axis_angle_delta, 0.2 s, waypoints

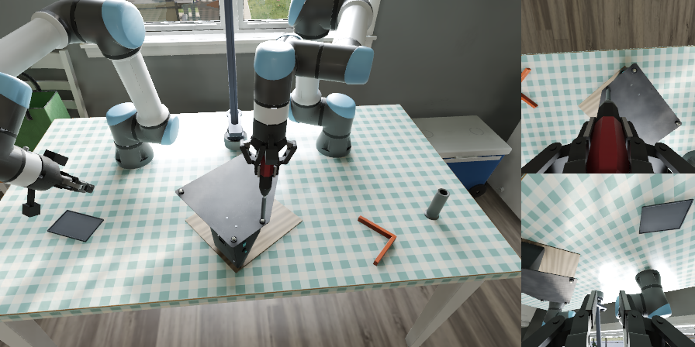R 529 -400 1053, -50 28 -82, -50 -87 1, 29. L 560 68 1103, 1 -4 -100, -6 -100 4, 33. Camera 1165 -8 1638, -74 7 -67, 9 100 1

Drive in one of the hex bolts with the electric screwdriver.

right position: 0.0 0.0 0.0
left position: 0.0 0.0 -0.4; gripper: 0.0
